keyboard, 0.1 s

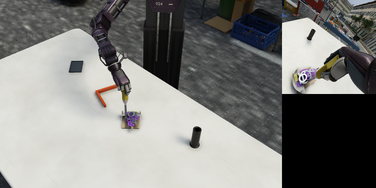R -65 960 1096, 11 99 -6, 52 -11 -85, 21, tips 13 14 104, 20 46 105, 5 49 105, -8 37 47, -18 35 43. Base. Camera 1164, 0 66 75, 100 -1 0

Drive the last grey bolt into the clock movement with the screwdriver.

> f1 x16 thumb 1 3 -1 index -1 -2 -1 middle 0 -2 -1
